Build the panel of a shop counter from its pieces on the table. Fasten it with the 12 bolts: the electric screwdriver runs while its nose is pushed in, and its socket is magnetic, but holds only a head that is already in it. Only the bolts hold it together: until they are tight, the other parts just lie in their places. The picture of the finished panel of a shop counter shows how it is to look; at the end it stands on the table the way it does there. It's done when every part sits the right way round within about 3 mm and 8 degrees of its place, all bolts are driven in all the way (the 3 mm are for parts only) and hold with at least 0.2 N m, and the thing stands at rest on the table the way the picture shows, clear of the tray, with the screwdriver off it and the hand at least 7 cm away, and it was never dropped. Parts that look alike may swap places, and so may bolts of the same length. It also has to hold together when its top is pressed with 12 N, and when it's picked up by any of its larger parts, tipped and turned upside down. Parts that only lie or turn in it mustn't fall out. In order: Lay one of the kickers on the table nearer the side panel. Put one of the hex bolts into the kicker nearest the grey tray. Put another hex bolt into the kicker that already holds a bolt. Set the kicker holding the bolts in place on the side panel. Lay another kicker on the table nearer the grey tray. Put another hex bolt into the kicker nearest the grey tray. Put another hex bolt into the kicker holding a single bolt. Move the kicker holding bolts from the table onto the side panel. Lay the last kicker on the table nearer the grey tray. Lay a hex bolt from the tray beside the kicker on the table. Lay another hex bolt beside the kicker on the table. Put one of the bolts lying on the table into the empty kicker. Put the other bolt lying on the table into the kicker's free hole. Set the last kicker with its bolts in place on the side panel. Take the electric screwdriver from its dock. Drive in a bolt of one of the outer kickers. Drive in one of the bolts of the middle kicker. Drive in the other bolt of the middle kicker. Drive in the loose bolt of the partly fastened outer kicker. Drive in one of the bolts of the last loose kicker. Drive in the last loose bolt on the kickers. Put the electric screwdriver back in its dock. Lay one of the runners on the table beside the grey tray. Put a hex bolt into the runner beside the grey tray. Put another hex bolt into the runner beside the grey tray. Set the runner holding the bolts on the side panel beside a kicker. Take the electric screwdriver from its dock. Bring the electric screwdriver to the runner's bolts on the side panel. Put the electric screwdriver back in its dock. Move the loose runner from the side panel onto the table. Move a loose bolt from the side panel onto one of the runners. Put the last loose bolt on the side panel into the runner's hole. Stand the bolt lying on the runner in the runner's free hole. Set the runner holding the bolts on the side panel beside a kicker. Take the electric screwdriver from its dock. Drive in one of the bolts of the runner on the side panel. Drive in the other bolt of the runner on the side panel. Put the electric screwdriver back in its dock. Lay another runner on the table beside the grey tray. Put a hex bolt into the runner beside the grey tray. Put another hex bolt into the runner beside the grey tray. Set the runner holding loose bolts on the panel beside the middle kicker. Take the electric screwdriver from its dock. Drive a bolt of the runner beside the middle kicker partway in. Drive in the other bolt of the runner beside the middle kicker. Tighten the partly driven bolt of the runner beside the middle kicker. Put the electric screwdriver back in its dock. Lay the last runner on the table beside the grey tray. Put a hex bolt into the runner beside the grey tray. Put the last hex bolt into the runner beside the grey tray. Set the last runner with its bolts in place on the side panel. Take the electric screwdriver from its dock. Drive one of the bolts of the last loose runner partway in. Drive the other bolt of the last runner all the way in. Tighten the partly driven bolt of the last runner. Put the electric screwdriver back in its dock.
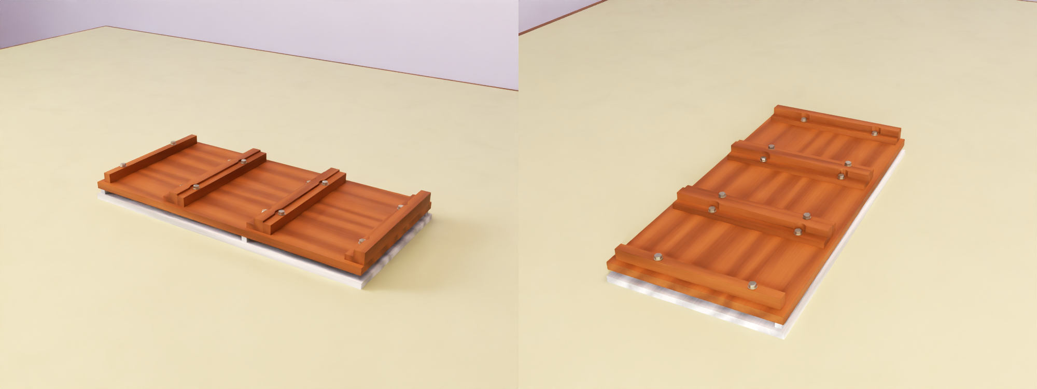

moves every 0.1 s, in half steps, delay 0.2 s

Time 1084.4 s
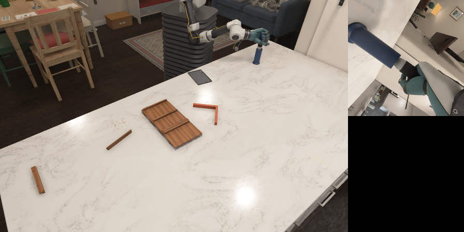C542 R645663605574508433567505574000t535562604i520535571m506534570r491531565l476536553e536683664

R502416499l508511497
R496420497501498502500
R488436492501492502500
R480456485500486504500r498510483l508511498
R470484474498476505500
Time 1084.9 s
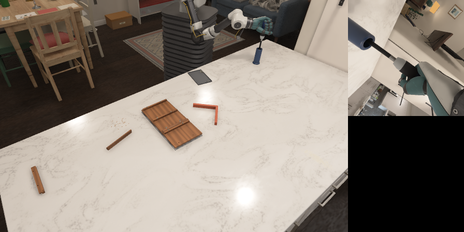C542 R645646604574509434566505575000t535562604i520535571m506534570r491531565l476536553e541678658

R464504466498470505500
R455522461502464504500
R452528458503462501500
R453530460502466499500m499511486
R460528466503470496500i500508485l508512499
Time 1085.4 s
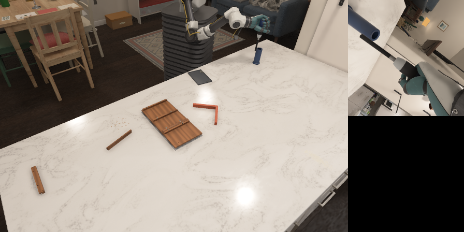C542 R637647596589511455544507589000t535562604i520535571m505534570r491531565l476536553e523667636

R472520478503478496500
R482512486503484496500r499510483
R493504494
hold
R499496503l508512500
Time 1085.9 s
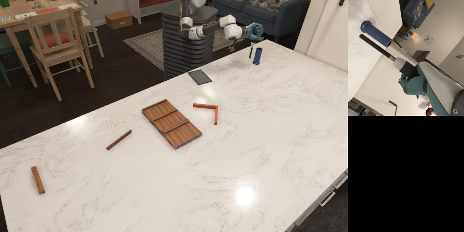C542 R631652591595509471529505596000t535562604i520535571m505534570r491531565l476536553e517660629

hold
hold
Rr500510483
Rm500511487
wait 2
B500499500
B499496500
Rl508513501 B498493500
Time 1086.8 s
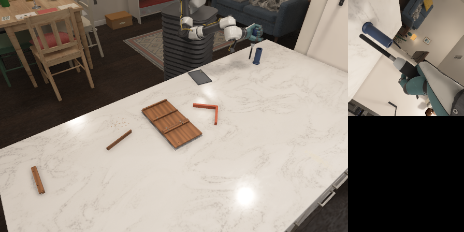C542 R631652591595509471529505596000t535562604i520535571m506535570r491531566l476536554e517660628

B498489500
Rr499510482 B497486500
R498496501 B497483500
Ri501508485 B496480500
B495477500
